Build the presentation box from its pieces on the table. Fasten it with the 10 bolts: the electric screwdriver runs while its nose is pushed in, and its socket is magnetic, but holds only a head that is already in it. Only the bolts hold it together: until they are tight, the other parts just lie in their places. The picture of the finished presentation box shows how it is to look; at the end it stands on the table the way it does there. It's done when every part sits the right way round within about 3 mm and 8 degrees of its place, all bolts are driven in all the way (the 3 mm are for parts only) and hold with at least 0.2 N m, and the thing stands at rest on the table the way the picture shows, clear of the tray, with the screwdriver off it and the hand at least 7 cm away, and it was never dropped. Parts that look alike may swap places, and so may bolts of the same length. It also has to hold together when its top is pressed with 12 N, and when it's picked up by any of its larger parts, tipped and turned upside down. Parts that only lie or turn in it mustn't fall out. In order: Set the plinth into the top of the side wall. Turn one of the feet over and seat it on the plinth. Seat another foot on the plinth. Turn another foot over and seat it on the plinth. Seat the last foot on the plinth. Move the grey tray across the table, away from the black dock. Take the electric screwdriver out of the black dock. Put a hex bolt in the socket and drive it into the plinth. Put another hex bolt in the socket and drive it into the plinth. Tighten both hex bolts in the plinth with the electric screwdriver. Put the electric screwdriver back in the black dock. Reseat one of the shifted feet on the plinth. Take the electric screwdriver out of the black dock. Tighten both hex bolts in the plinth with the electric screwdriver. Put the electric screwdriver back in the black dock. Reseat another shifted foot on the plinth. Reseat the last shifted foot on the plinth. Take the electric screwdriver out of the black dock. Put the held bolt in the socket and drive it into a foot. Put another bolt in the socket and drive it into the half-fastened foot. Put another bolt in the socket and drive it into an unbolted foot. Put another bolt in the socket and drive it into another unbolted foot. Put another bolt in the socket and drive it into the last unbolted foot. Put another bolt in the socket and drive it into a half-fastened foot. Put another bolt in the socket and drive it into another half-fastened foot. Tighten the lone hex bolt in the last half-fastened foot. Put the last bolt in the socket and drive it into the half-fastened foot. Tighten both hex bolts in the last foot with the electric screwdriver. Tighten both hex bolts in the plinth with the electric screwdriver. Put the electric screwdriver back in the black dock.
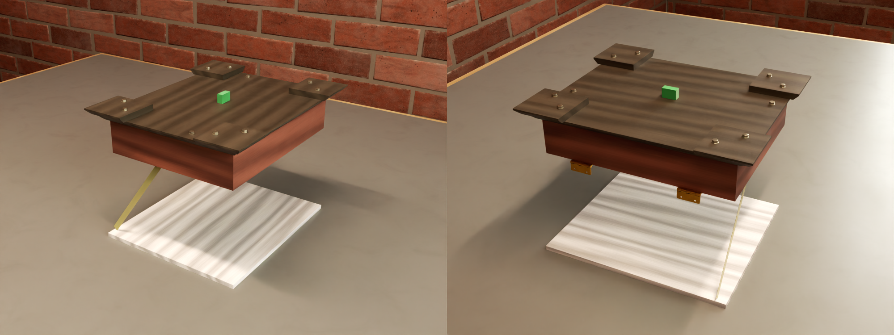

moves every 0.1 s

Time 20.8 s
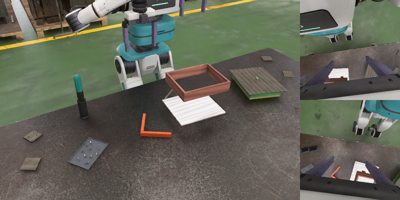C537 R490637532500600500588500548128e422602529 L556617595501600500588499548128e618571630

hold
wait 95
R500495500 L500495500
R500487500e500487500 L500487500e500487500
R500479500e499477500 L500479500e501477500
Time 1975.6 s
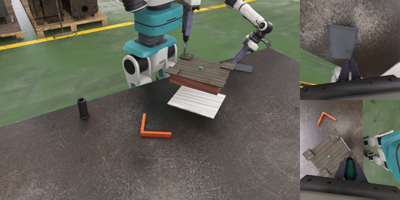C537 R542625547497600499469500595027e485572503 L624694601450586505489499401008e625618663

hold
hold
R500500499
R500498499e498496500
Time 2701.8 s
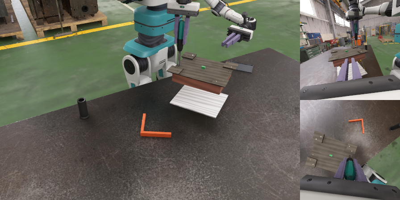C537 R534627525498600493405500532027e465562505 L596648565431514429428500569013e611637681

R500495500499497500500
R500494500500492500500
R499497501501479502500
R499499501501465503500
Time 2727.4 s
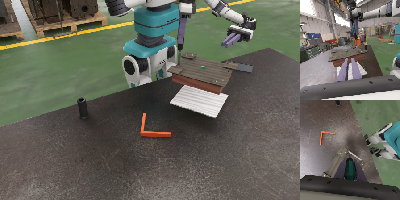C537 R534626526492600500505500600027e470576502 L596648565431514429428500569013e611637682

R500500499
R500500500
R500500500
hold
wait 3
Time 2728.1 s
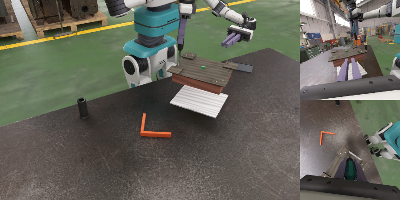C537 R534626526492600500505500600027e470577502 L596648565431514429428500569013e611637682

R500502500 L500502500
hold
R500500500
R500500500500510500500
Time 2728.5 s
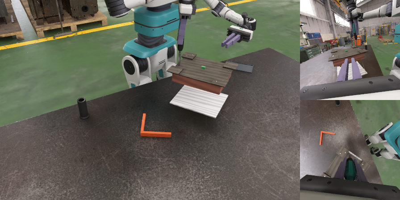C537 R534626526492600500507500600027e470577502 L596648565431514429428500569013e611637682

R500501501500523500500
R500501501500530500500
R501501501500531500500
R500501500500531500500
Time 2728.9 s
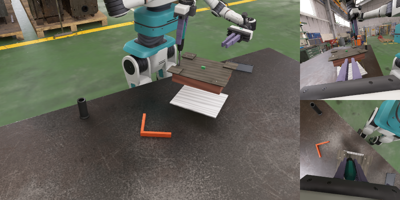C537 R534626526492600504550501587027e469577502 L596648565431514429428500569013e611637681

R500501500500531500500
R499501500500531500500e492496501
R500501500499531500500
R500501500499531500500 L500500500
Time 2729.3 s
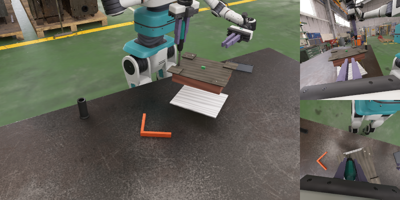C537 R534626526496600507584500554027e466576502 L596648565431514429428500569013e611638682

R501501499500531500500
R501501499500531500500
R501501500499531500500
R501501500499531500500
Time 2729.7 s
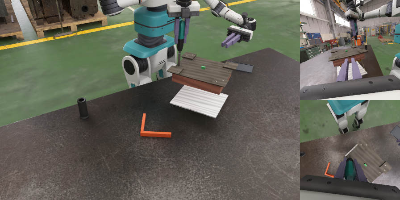C537 R534627526499600508600500509027e464576502 L596648565431514429428500569013e611638682

R500500500500531500500e494496501
R500501499500531500500
R500501499500530500500
R500501499500520501500
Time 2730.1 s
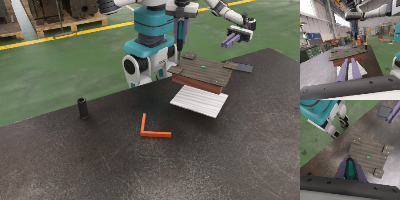C537 R535626526503600508593500464027e461575503 L596648565431514429428500569013e611637681

R500501499500508501500
hold
hold
hold
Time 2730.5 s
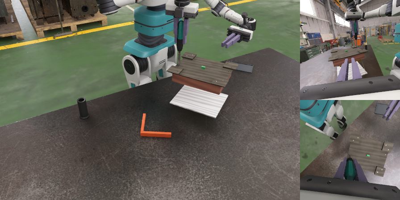C537 R535626526503600508592500461027e461575503 L596648565431514429428500569013e611637681

hold
R499499500
R499497500499499501500
R500496500499496501500
